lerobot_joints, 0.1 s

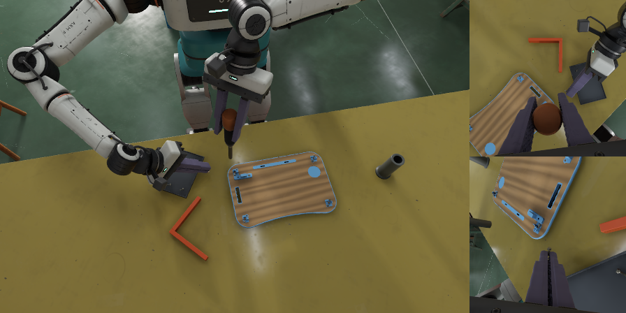R joints 77 54 -97 95 -53 55 0, 436 -122 52, -11 70 -70, 30 -65 -70, 2. L joints 122 13 -100 97 -74 71 -133, 457 -51 280, 29 -21 -93, -58 -82 0, 34. Torso joints 310. Base. Camera 806 -93 871, -43 7 -90, 16 99 0
{"right_j1.pos": 76.5, "right_j2.pos": 54.4, "right_j3.pos": -97.2, "right_j4.pos": 94.9, "right_j5.pos": -52.7, "right_j6.pos": 54.5, "right_j7.pos": 0.0, "right_grip.pos": 1, "left_j1.pos": 122.4, "left_j2.pos": 13.4, "left_j3.pos": -99.7, "left_j4.pos": 96.9, "left_j5.pos": -74.2, "left_j6.pos": 70.7, "left_j7.pos": -132.5, "left_grip.pos": 27, "t1.pos": 310.3, "forward.pos": 0.0, "left.pos": 0.0, "turn_left.pos": 0.0}

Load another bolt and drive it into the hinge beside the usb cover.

{"right_j1.pos": 69.8, "right_j2.pos": 53.6, "right_j3.pos": -90.8, "right_j4.pos": 90.9, "right_j5.pos": -47.7, "right_j6.pos": 56.6, "right_j7.pos": -23.7, "right_grip.pos": 0, "left_j1.pos": 122.5, "left_j2.pos": 13.5, "left_j3.pos": -99.6, "left_j4.pos": 97.0, "left_j5.pos": -74.1, "left_j6.pos": 70.7, "left_j7.pos": -132.5, "left_grip.pos": 19, "t1.pos": 310.4, "forward.pos": 0.0, "left.pos": 0.1, "turn_left.pos": 0.0}
